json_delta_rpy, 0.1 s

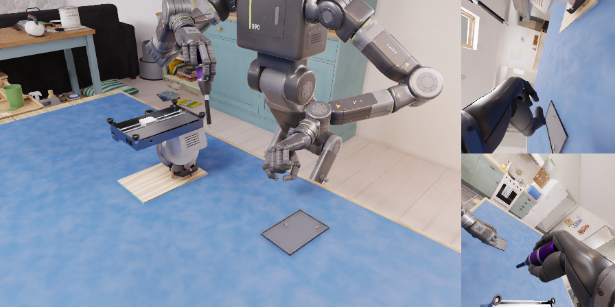R 449 122 324, 19 35 -92, 28 88 39, 28, tips 18 27 125, 24 70 125, 6 69 125, -10 43 56, -22 42 51. L 387 346 79, 51 44 -74, -84 45 -32, 4, tips 18 -33 107, 18 -61 108, 7 -43 74, -10 -40 66, -21 -39 59. Base. Camera 1058 834 621, -62 -62 -49, -71 70 0

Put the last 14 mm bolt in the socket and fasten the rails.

{"right": {"position": {"x": 12.2, "y": -11.7, "z": 8.3}, "rotation": {"roll": 0.8, "pitch": -0.5, "yaw": -0.9}, "grip": 0.14}, "left": {"position": {"x": 2.1, "y": 14.9, "z": -2.7}, "rotation": {"roll": -4.8, "pitch": 2.9, "yaw": 4.9}}}
